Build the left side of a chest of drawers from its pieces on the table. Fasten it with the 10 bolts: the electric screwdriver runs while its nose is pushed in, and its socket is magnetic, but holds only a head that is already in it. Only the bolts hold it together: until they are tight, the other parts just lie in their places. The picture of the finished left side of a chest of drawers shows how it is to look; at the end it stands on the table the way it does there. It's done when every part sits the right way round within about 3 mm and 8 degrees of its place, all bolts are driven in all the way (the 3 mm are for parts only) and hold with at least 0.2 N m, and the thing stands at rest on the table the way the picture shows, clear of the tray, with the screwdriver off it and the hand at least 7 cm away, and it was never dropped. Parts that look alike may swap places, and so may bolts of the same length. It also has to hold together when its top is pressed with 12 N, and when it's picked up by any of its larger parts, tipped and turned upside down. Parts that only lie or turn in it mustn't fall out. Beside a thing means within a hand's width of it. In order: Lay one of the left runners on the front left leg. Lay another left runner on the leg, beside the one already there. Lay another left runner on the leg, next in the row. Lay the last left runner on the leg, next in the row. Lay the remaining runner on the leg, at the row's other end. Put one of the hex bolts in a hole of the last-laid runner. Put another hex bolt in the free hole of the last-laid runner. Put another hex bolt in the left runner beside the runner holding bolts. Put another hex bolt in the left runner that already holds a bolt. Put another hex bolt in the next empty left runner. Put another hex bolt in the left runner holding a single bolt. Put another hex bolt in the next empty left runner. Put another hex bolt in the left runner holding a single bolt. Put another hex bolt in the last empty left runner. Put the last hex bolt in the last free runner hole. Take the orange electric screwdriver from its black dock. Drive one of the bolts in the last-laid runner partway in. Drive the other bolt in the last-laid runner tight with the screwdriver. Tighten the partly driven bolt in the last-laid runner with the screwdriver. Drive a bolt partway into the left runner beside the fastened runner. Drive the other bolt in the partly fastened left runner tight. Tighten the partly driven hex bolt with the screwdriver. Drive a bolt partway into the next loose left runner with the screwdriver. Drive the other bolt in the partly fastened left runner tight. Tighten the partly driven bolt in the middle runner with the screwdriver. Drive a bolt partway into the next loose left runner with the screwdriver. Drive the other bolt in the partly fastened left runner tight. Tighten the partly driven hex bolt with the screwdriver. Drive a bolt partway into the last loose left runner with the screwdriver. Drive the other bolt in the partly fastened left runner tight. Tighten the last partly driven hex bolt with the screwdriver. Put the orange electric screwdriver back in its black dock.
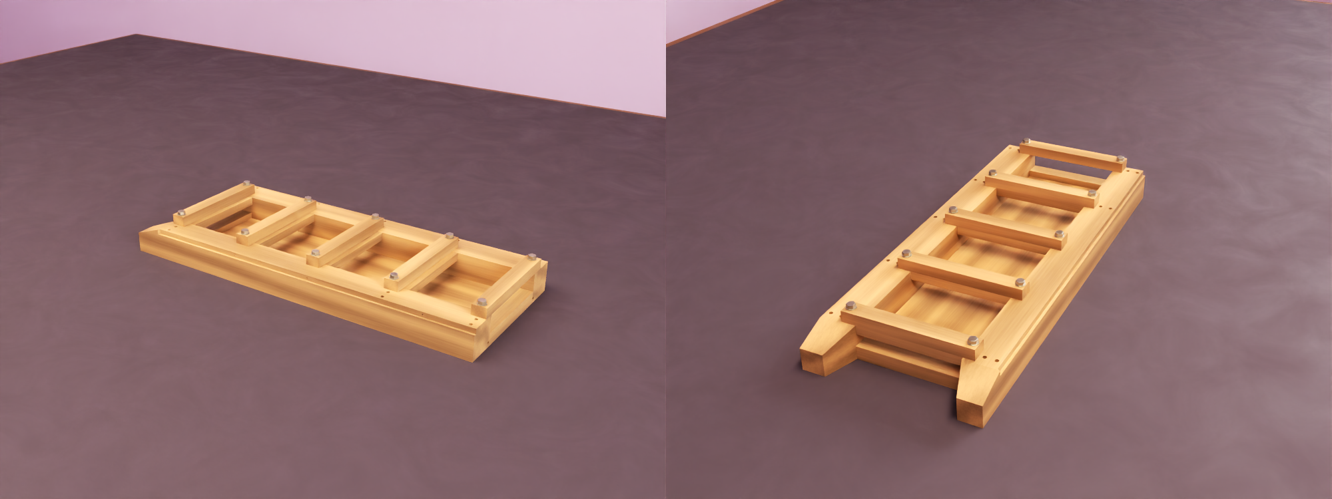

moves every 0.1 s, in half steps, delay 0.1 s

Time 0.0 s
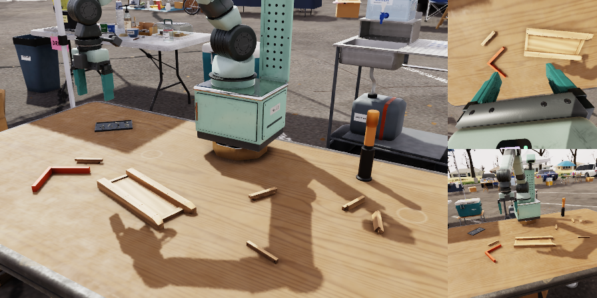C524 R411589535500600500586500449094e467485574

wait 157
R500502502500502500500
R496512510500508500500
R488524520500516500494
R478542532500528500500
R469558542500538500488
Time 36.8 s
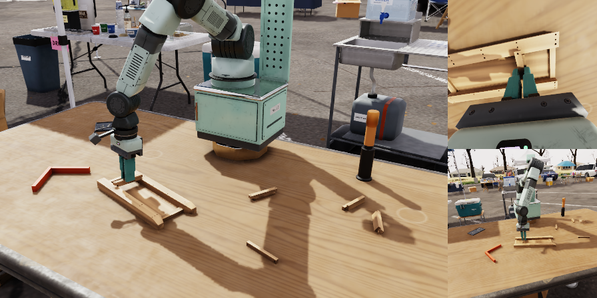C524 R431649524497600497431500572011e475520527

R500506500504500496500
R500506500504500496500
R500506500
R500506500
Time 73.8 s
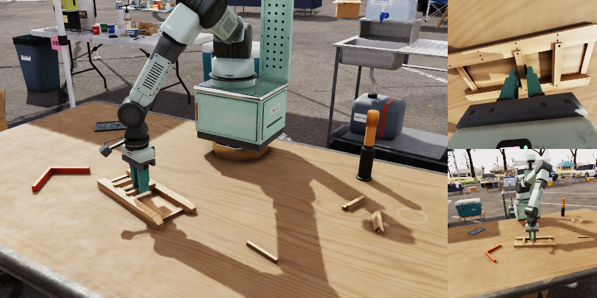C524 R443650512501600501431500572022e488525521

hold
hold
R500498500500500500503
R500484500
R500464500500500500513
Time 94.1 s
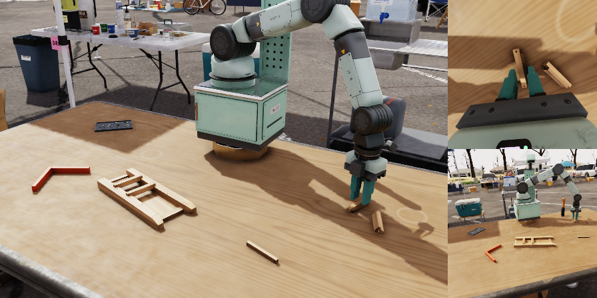C524 R594651499500600500564500423025e568528541

R498516504
R500514502500500500477
hold
R500502500
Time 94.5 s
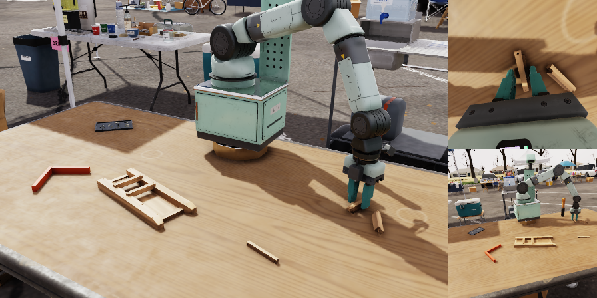C524 R594655499500600500564500423028e568530540

hold
hold
hold
R500500500500500500497
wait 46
R500496500
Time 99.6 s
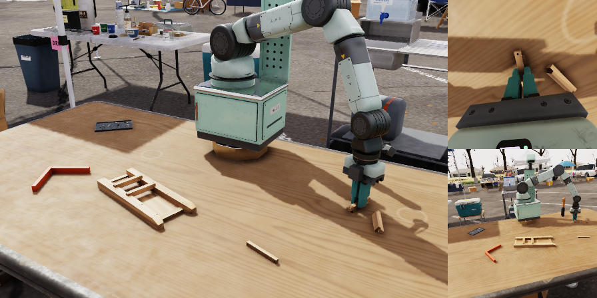C524 R594655499500600500564500423011e568530540

R498480500
R492462500500496500500
R474448498500484500500
R448448495500472500500
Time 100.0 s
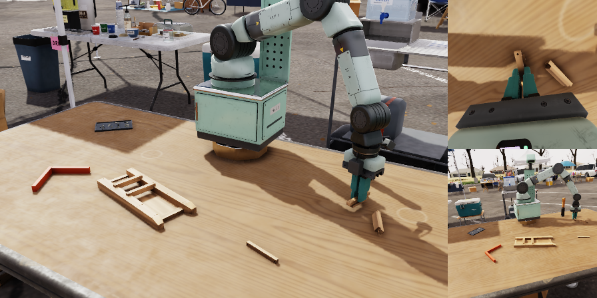C524 R592649499500600500566500425011e567526541

R424458493500458500500
R410476493502448500500
R402484493502444500500
R404486497502444500500
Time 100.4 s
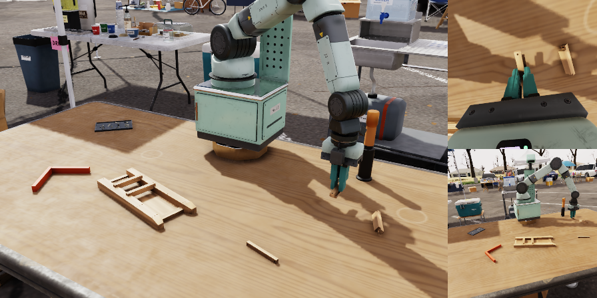C524 R575641498500600500587500450011e555515538

R404490499502444500500
R404492499502442500500
R412496499502444500500
R412498499502442500500
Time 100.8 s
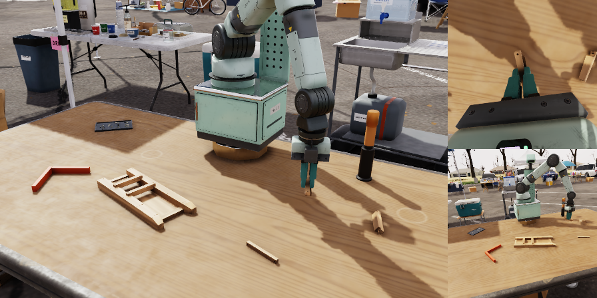C524 R555639497500600501600500491011e538509532

R414498501502442502500
R414496501502444502500
R418496501502444500500
R416498503502442500500
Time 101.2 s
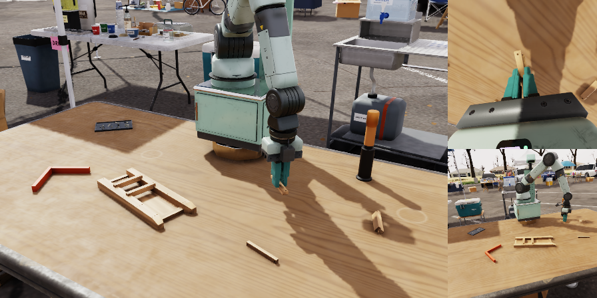C524 R536638498499600503594500534011e522507529

R418500505500444500500
R420500503500444502500
R416498501502442502500
R416496501502444502500
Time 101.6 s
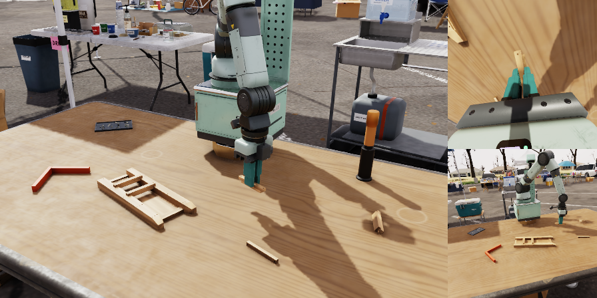C524 R518638498498600502571500570011e506506529

R416498503500444502500
R424500503500444500500
R426498501500444500500
R424498501500444502500
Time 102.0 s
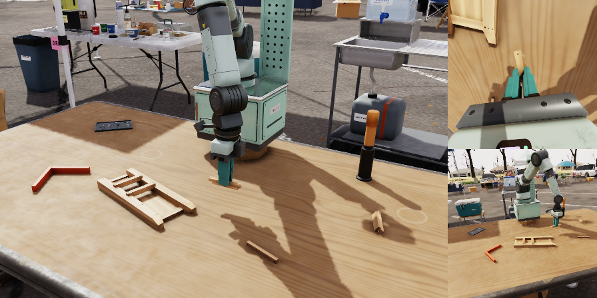C524 R501638499497600502536500593011e491506531

R418500505500442502500
R422504505500442502500
R422504503500444502500
R418502501500444502500
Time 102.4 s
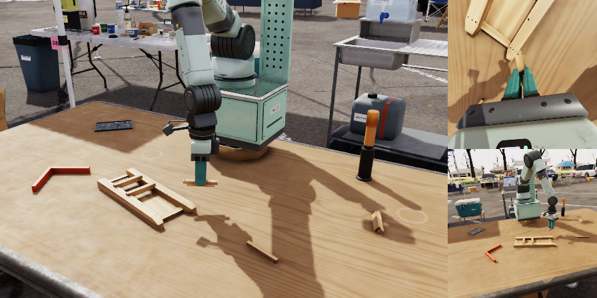C524 R483638500495600500492500600011e476507536

R420500497500444502500
R418502497500444502500
R420508499500446502500
R428516499498450500500
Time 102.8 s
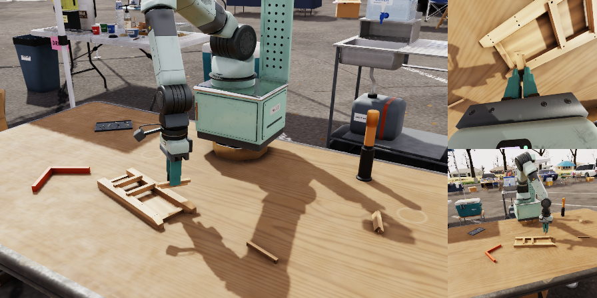C524 R466638499495600498452499588011e461511543

R442528501498460500500
R464536500500474500500
R482534500500486502500
R494526502
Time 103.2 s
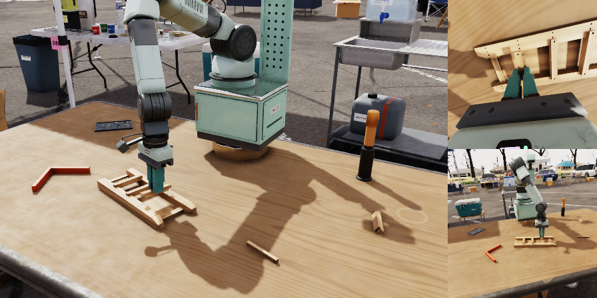C524 R455645499496600496431500572011e450518547

R500514500
hold
hold
hold
hold
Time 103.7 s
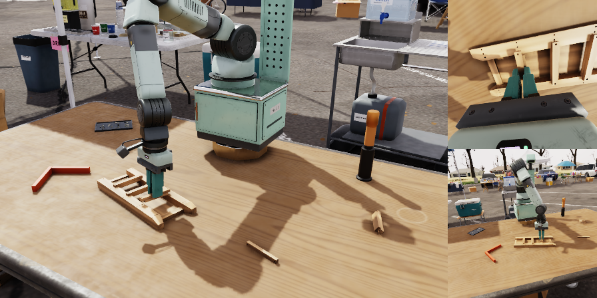C524 R455647499495600496431500572011e450520545

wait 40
R500500498
R498498496
R498502498
R498506500
R502506502
